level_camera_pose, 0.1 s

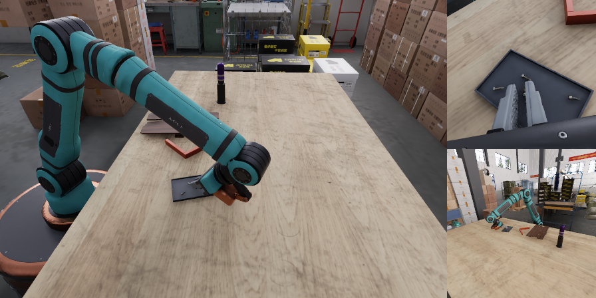R -86 541 590, -64 65 41, 54 -1 84, 12. Base. Camera 572, -1 58 82, 100 1 0
R479635397436565541554499584012 B500500500

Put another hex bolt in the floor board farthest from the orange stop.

R478637398436565542555499583009
